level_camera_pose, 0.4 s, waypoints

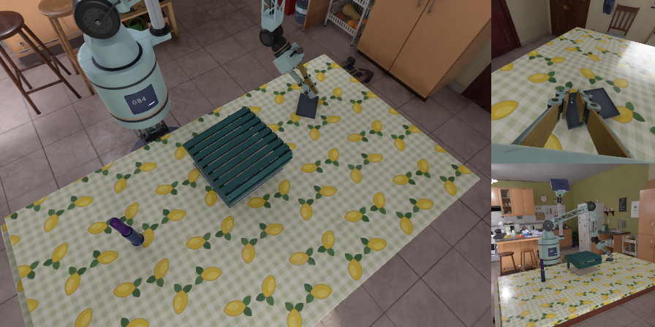R 336 1002 984, 64 61 -46, -58 0 -81, 20. Base. Camera 1050, 0 87 50, 100 0 0
R584750496564561454442500419020 B500500500

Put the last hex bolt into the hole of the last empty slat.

R584753497564562454442500418012
